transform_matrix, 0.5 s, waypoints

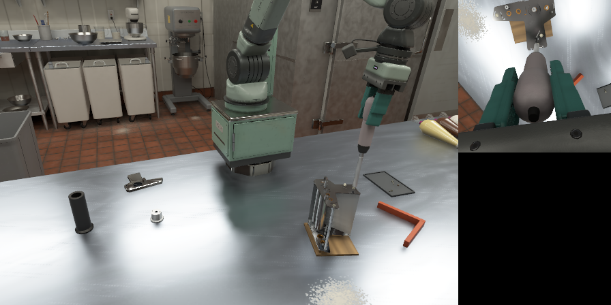R 467 70 347, -4 -12 -99, -94 33 0, 35. Camera 975 -466 579, -84 32 -44, 35 94 1
matrix: -0.326 -0.944 -0.043 0.467 -0.937 0.329 -0.121 0.070 0.129 0.001 -0.992 0.347; gripper: 0.035

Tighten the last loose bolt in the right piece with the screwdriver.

matrix: -0.325 -0.945 -0.041 0.457 -0.937 0.328 -0.122 0.069 0.128 -0.001 -0.992 0.355; gripper: 0.000
